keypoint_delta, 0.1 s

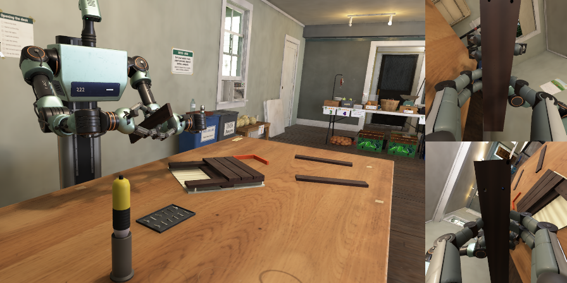R -200 161 1054, 71 3 71, 33 87 -37, 41, tips 0 -30 145, 12 29 146, -12 29 146. L -218 188 1099, -71 -2 -70, -34 -86 37, 44, tips 0 31 146, 12 -30 147, -12 -30 147. Base. Camera 1168, 1 21 98, 100 -5 0

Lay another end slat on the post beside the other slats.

R500500500505513494495487505t500523493i500481495m500481495 L500500500505513494494485506t500482494i500513496m500513496 B500500500
